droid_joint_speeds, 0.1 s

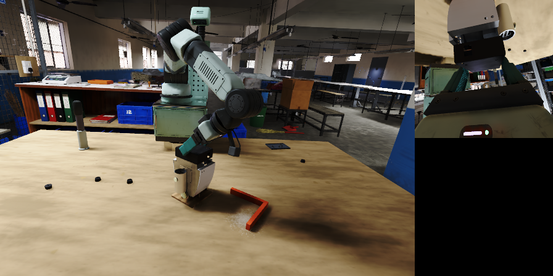R joints -5 68 37 68 134 -102 -5, 464 91 176, -43 -57 -70, 80 -61 0, 75. Camera 1076 125 413, -95 1 -32, 0 100 4

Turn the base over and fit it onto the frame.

[0.00, 0.04, -0.01, 0.02, -0.01, 0.05, 0.02, 0.29]
